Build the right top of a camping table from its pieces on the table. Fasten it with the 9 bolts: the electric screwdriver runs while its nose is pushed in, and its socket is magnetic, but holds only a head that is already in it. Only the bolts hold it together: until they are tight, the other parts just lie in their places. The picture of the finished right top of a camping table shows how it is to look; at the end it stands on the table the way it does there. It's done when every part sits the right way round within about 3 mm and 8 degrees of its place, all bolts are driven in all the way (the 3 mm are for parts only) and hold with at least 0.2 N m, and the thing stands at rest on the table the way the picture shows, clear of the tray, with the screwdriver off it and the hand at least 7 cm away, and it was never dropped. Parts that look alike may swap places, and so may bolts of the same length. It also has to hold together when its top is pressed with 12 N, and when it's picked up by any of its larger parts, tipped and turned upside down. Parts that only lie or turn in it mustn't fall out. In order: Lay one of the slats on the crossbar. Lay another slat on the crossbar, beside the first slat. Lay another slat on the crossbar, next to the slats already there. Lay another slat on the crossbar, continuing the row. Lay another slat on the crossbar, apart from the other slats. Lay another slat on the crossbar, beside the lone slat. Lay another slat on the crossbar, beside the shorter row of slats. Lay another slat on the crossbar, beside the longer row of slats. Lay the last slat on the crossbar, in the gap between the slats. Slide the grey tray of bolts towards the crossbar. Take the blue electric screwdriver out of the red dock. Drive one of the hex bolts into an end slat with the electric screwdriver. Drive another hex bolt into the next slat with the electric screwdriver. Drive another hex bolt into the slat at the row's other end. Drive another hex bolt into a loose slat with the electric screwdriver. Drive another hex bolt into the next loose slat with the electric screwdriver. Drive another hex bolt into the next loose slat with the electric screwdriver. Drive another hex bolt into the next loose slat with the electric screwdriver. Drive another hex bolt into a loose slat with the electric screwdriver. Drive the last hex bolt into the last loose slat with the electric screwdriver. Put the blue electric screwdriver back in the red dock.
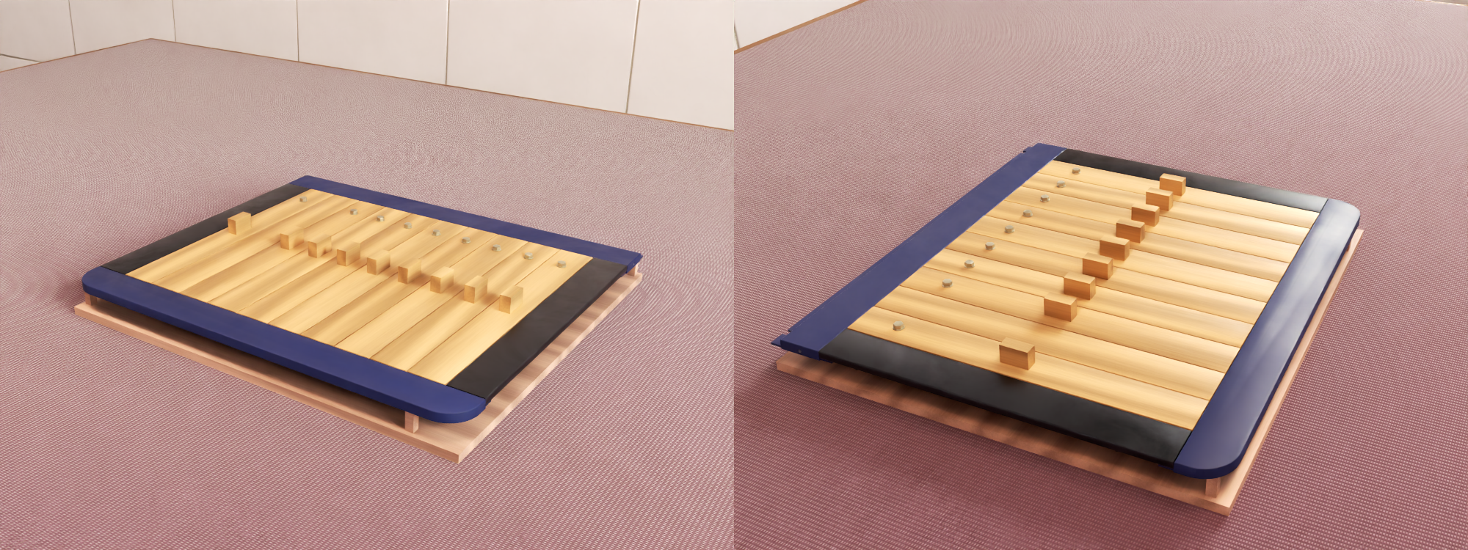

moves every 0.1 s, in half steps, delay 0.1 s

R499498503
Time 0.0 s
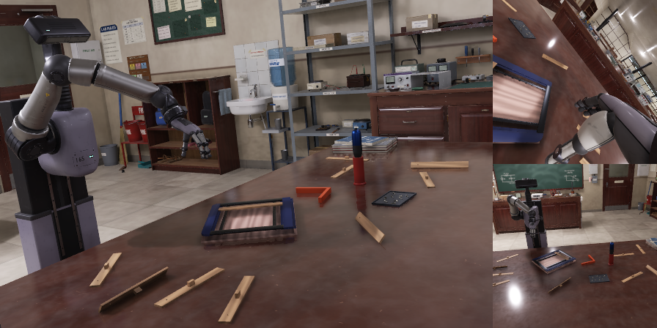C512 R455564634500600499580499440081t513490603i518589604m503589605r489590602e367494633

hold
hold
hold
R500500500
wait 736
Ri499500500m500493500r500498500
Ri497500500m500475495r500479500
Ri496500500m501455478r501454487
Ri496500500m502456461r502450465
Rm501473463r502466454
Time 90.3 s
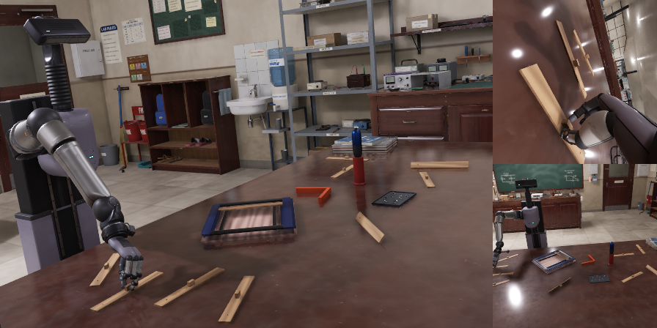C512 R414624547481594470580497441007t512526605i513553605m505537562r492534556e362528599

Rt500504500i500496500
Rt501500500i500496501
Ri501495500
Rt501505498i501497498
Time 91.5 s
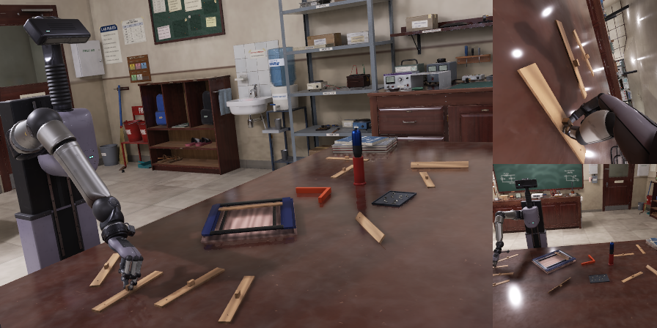C512 R414624547481594470580497441000t513533604i514548605m505537557r492534551e362528599

Rr500500498
Rm500500498r500500498
Rm500500498r500501498
Rr500501498
Rm500501498
Rt502511496r500501499
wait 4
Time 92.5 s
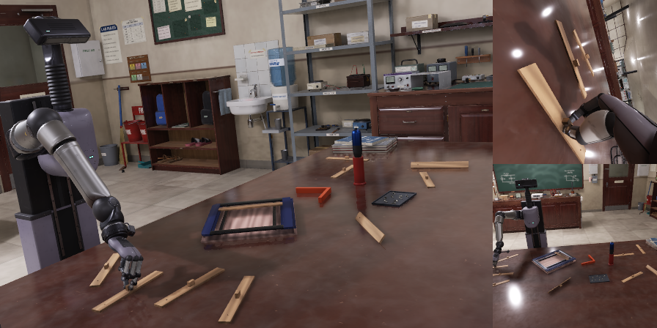C512 R414624547481594470580497441000t513533604i514548605m505538552r492536547e362528599

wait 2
R499496503
R499484503
R499468503
R500442504
R501418506
R498396505e489420528
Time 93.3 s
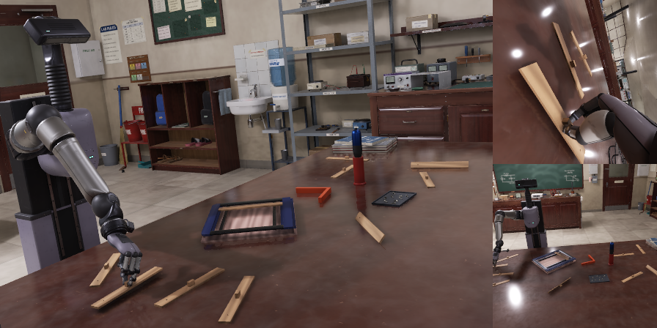C512 R414620547481594470580497441000t513533604i514548605m505538552r492536547e362525600

R497386504
R496398502t502511496
R497422504
R499452503
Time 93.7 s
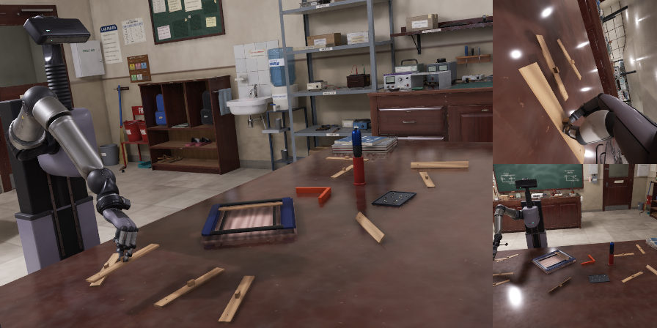C512 R414604547481594470580497441000t513533604i514548605m505538552r492536547e360512605

hold
hold
hold
hold
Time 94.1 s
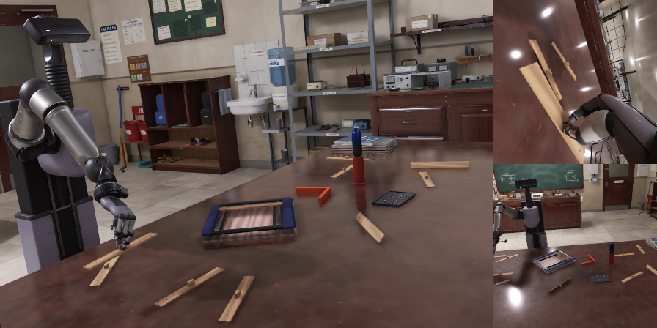C512 R414598547481594470580498441000t513533604i514548605m505538552r492536547e358509606

Rt502511496
hold
R499498503
hold
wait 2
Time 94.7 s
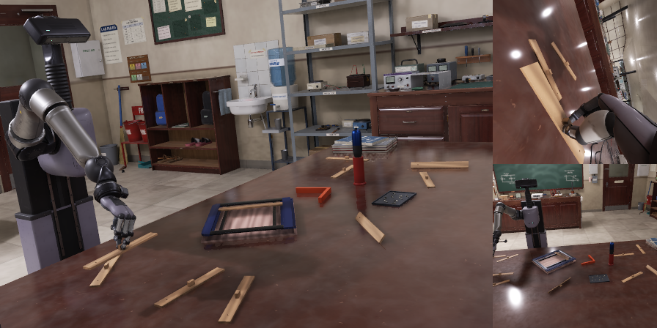C512 R414598547481594470580498441000t513533604i514548605m505538552r492536547e358509606

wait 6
Ri500491497
hold
hold
hold
Ri502489496
